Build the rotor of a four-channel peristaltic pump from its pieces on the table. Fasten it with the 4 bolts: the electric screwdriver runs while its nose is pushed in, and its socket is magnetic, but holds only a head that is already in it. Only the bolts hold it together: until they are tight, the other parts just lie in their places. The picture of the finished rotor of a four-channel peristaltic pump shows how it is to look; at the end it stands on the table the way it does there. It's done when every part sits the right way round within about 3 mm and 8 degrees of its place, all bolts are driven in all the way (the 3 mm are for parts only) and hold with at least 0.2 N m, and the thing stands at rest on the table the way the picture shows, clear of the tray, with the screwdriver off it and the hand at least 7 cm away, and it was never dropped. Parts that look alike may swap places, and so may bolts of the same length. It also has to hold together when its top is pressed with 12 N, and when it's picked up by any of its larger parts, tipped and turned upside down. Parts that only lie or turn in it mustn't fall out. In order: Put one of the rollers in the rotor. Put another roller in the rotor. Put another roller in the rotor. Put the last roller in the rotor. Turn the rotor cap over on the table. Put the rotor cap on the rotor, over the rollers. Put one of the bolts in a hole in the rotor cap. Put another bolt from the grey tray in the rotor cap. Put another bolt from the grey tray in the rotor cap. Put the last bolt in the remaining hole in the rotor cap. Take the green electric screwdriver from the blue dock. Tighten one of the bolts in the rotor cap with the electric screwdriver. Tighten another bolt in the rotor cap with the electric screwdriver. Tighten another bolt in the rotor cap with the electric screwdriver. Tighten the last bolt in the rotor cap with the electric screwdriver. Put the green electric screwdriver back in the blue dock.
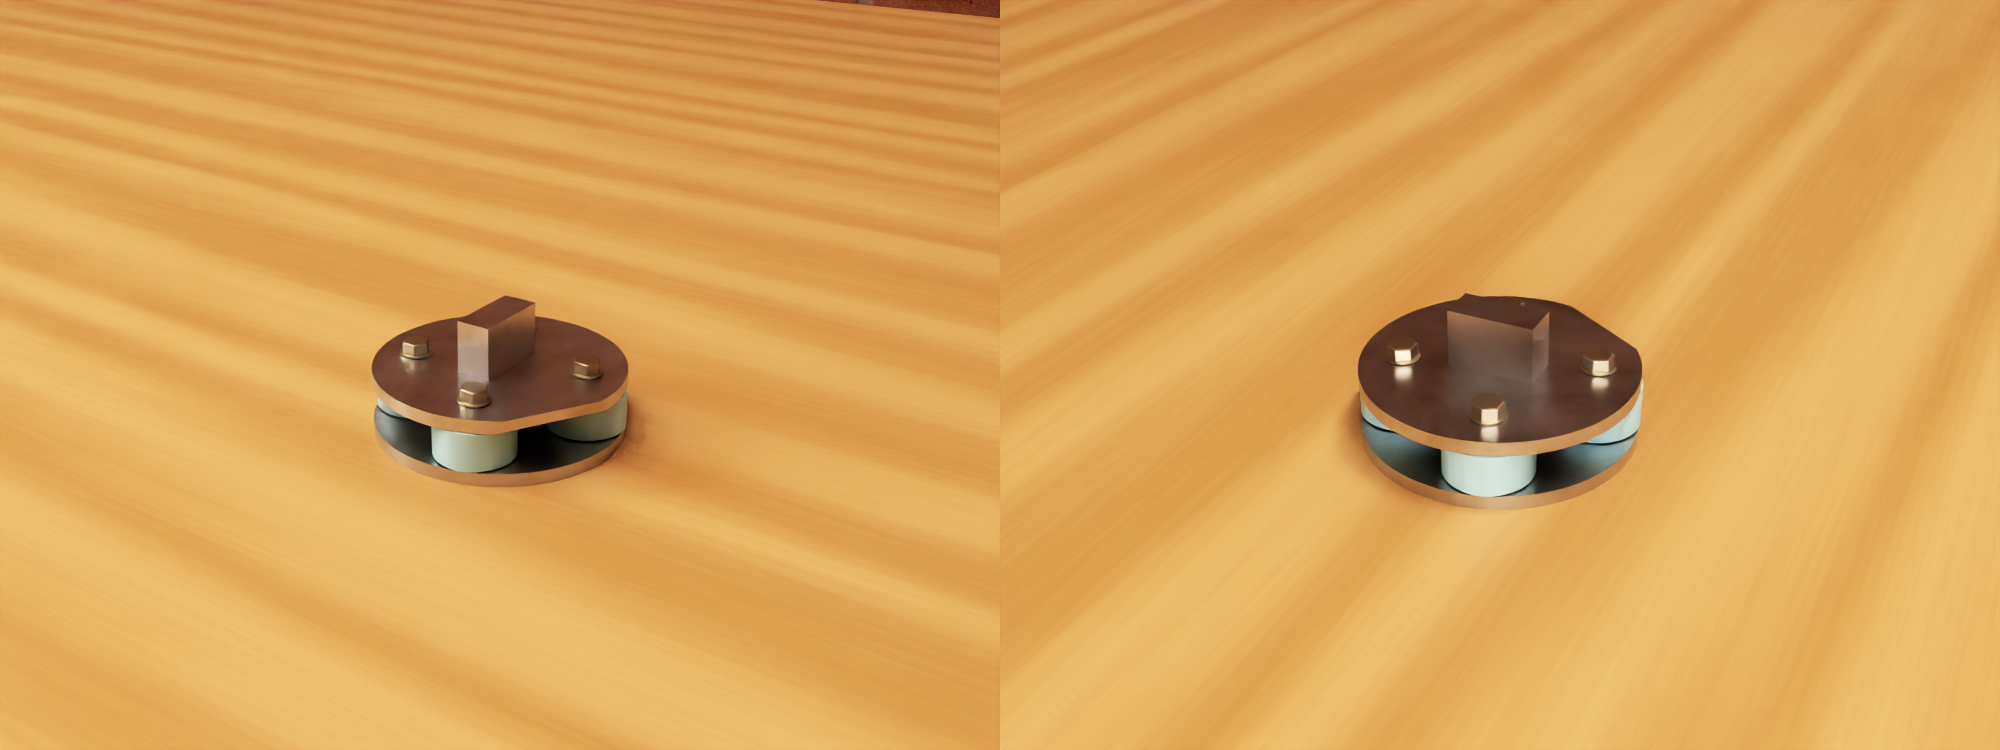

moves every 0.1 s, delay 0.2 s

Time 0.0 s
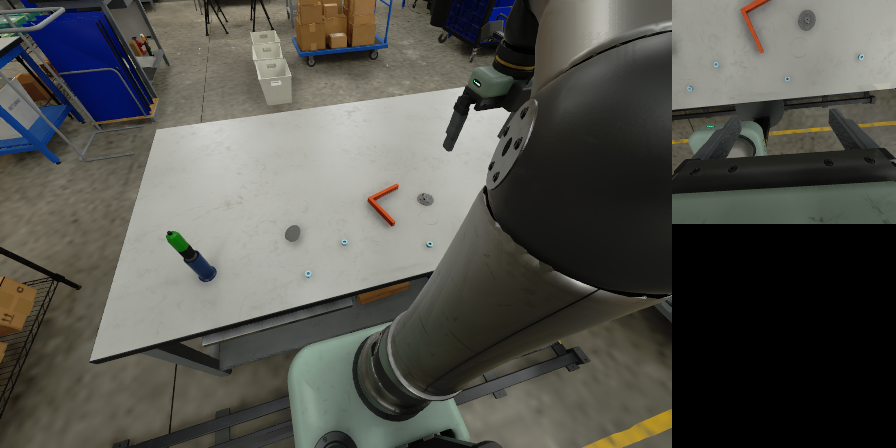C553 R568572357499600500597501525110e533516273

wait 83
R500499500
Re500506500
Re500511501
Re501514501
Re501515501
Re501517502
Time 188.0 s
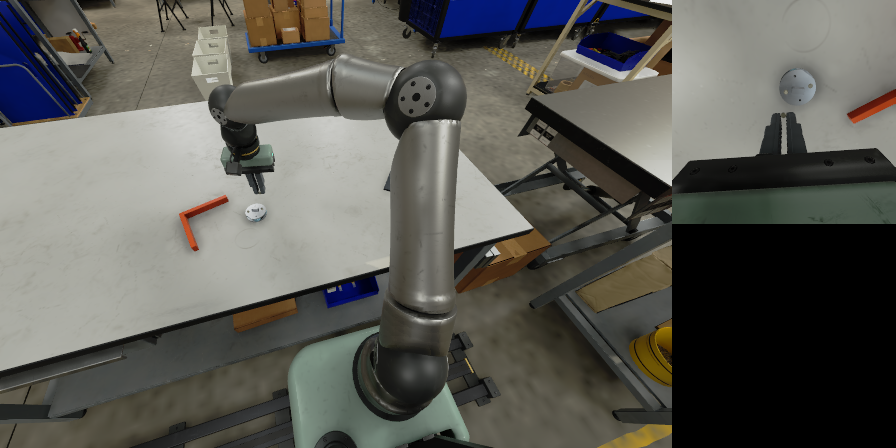C553 R450621368501600501401501488006e529540333

R495507499497494499500
R498502500
hold
R500500500
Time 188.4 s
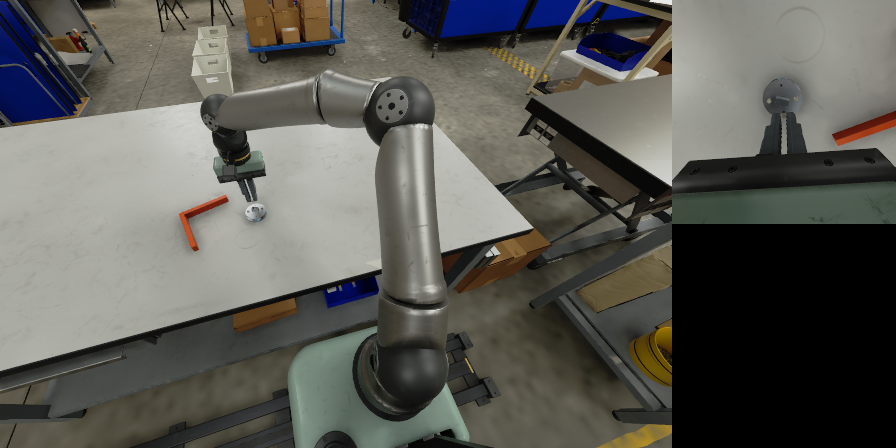C553 R445626367503600493403501474006e525547339

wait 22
R500502501
R500504501
R500505501
R500504501
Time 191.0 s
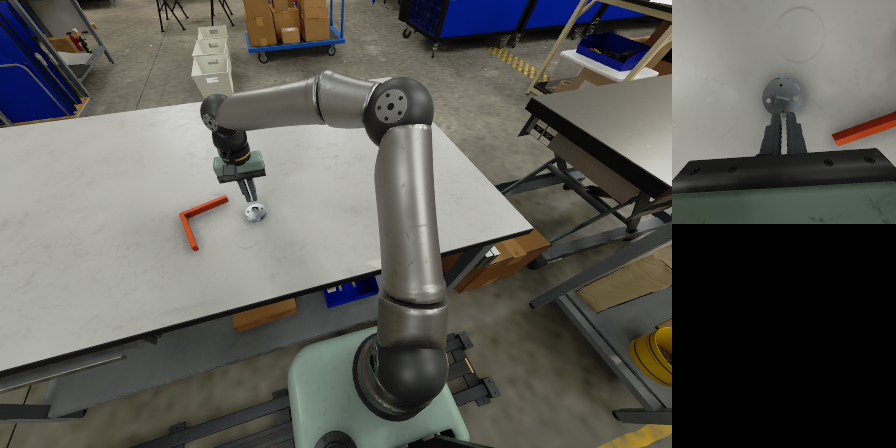C553 R445626367503600493403501474006e525547339

R500504502
R500505501
R500505501
R501505501
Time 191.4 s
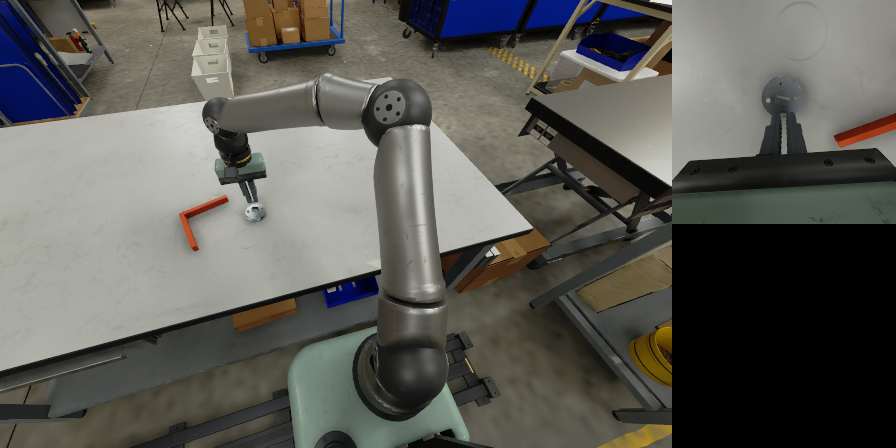C553 R445628368503600493403501474006e524548340

R501505501
R501504500
R500503499
hold
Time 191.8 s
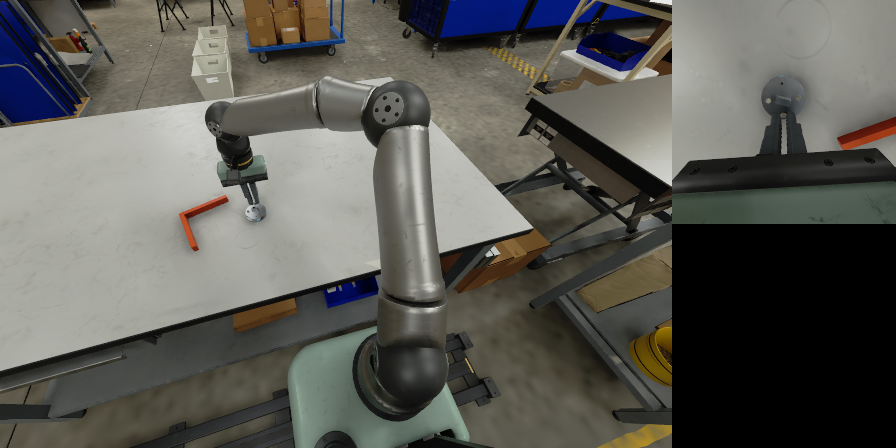C553 R445630368503600493403501474006e524549341

hold
R501500499
hold
R500500499
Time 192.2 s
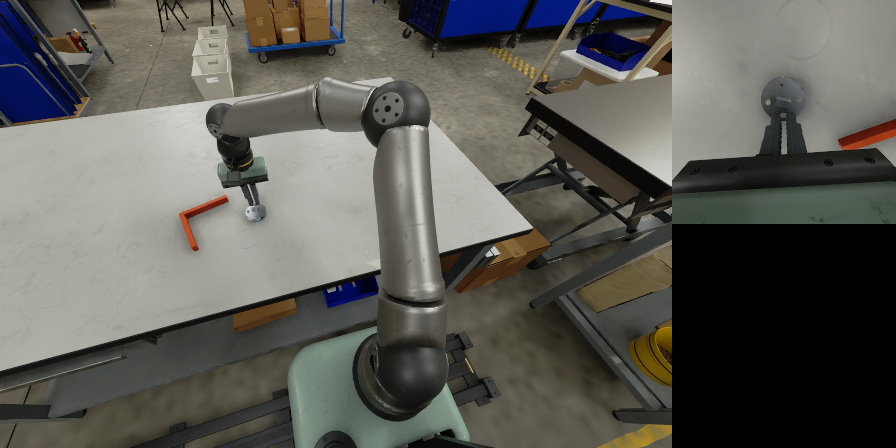C553 R445631368503600493403501474006e524549341

hold
hold
hold
hold
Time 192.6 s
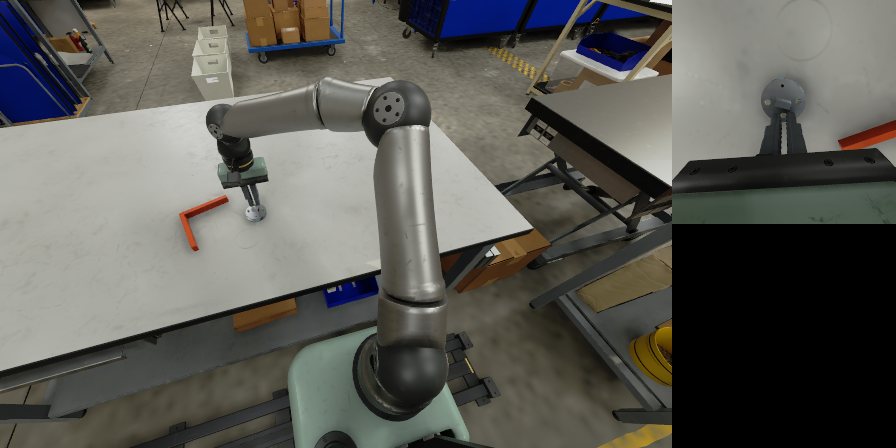C553 R446631368503600493403501474006e525549341

hold
R500500500499500500500
R500500500493500498500
R500500500487500496500
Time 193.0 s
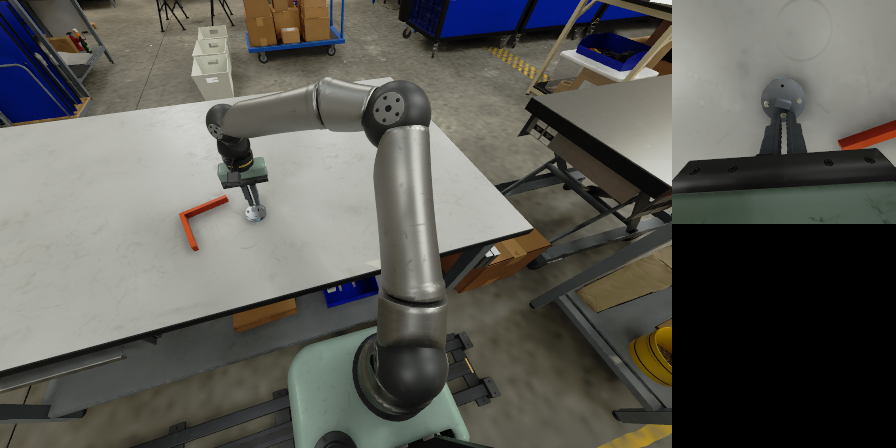C553 R446631368503600493403501474006e525549341

R500502501484500496500
R500502501485500496500
R500502502489500497500
R500500499504500501500
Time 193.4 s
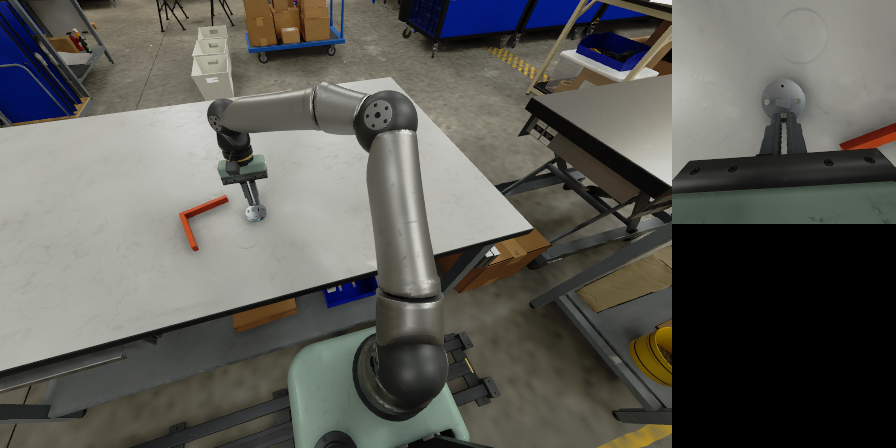C553 R446631368507597477403501474006e521555346

hold
hold
R499501501499500500500
hold
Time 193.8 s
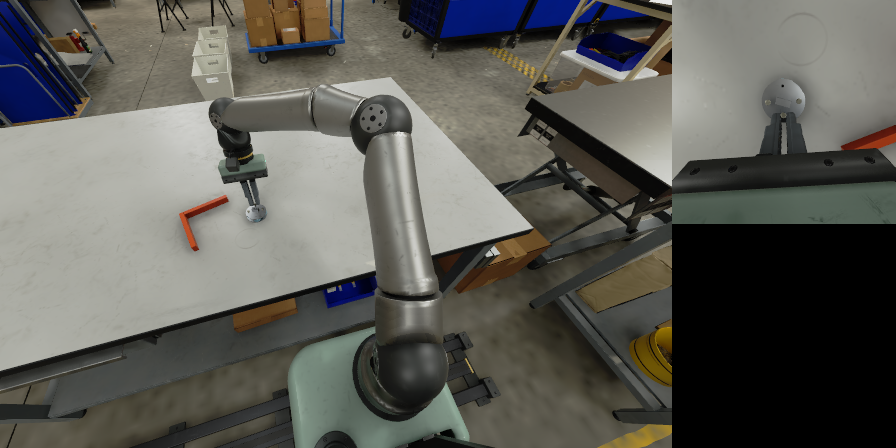C552 R446630368508596475403501474006e521556346

hold
hold
hold
hold
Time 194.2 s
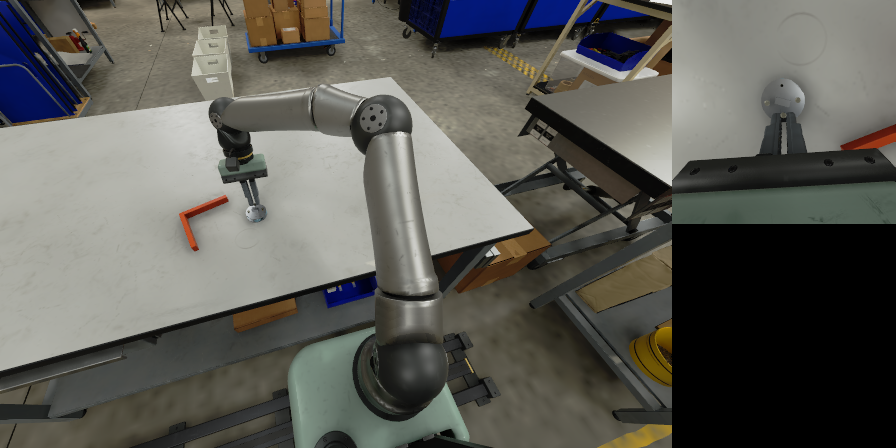C553 R446631368508596474403501474006e521556346

hold
R500498500
R500495500501500500500
R500492501505500501500
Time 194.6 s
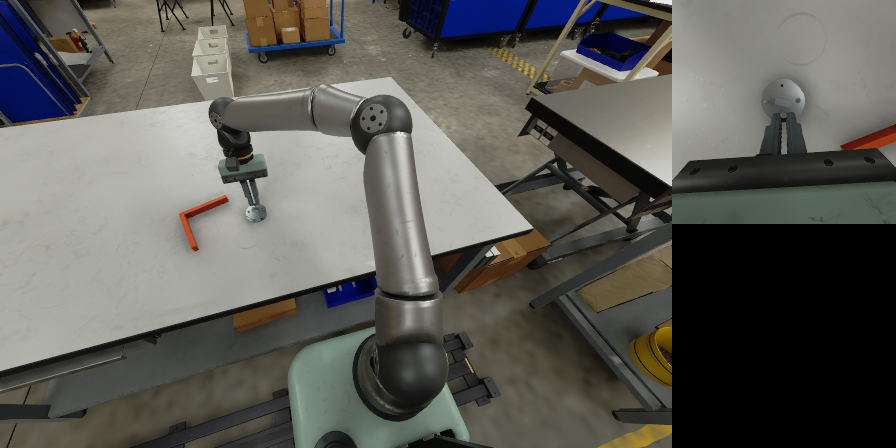C553 R446631368508596474403501474006e521556346

R500491500509500503500
R500490500511500503500
R500490501512500503500
R499493500508499502500
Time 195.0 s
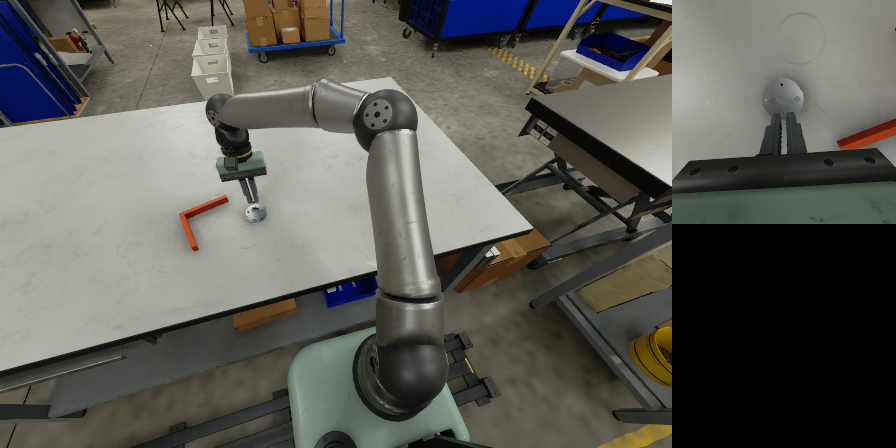C553 R445628368506598481403501474006e522552343

R500497500
hold
hold
hold
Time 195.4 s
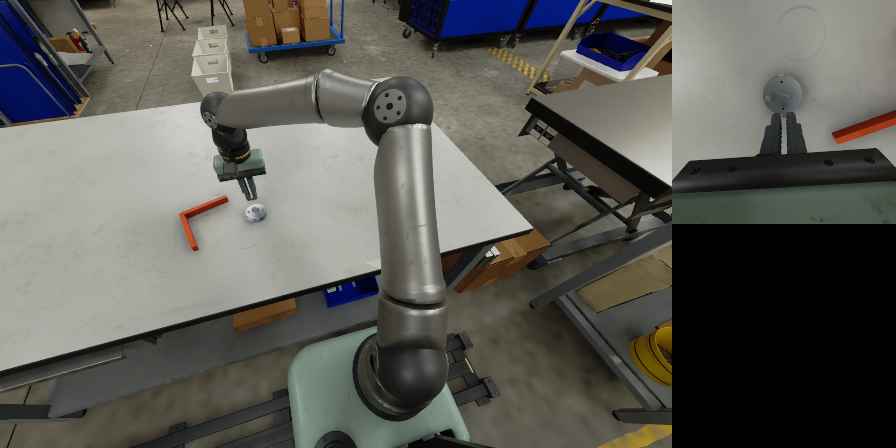C553 R445625368503600493404501473006e524547339

hold
hold
hold
hold
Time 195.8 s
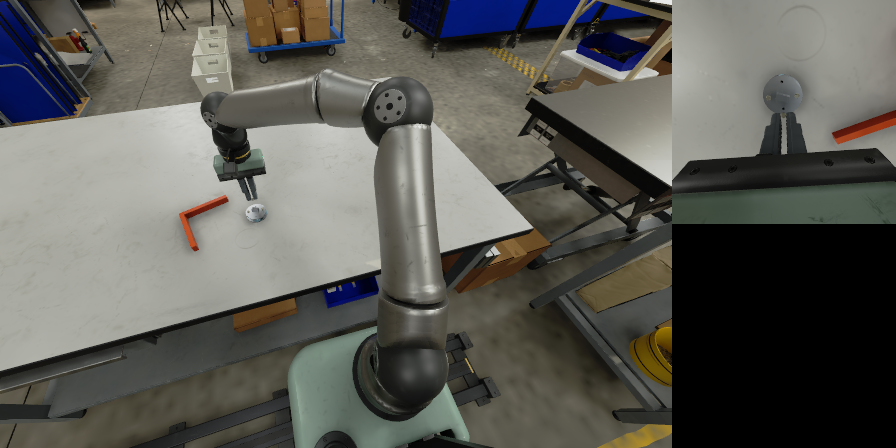C553 R445625368503600492404501473006e524547339

hold
hold
hold
hold
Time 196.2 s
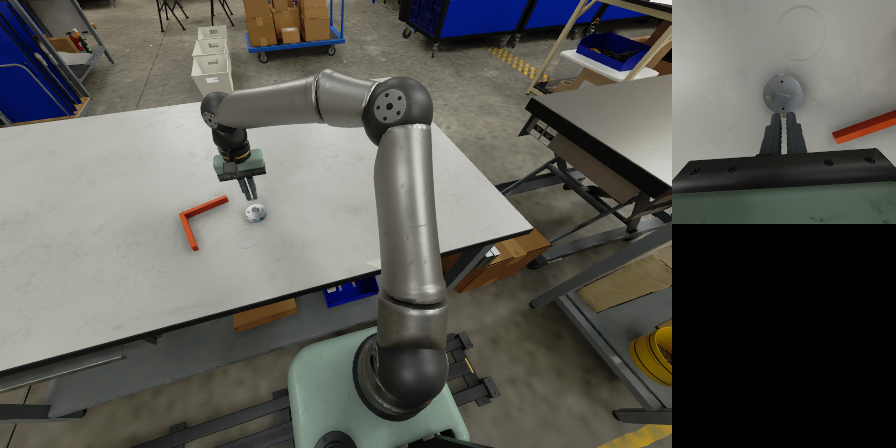C553 R445625368503600492404501473006e524547339

hold
hold
hold
R500501500
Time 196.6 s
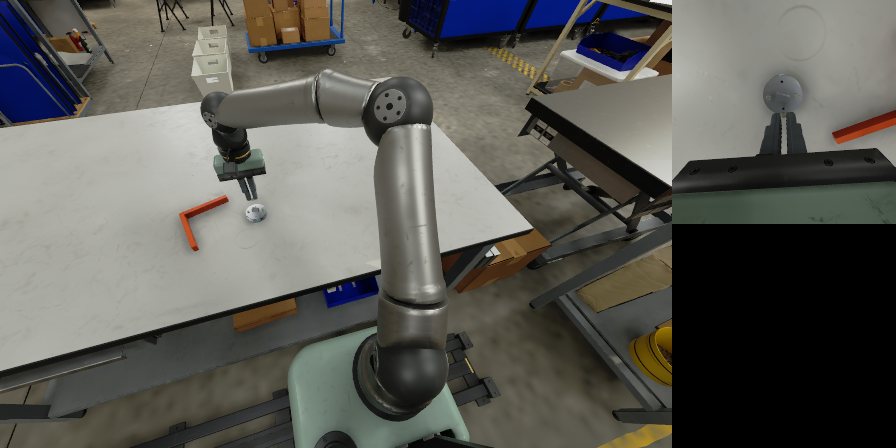C553 R445625368503600492404501473006e524547339

R501503500
R501505500
R500506500
R500505500501500501500
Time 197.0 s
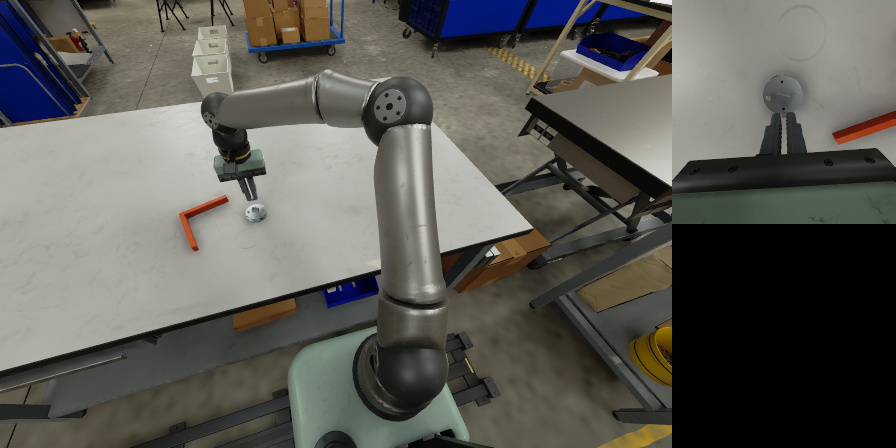C553 R446626368503600492404501473006e524547339

R500505500
R500505500
R499506500
R500505500
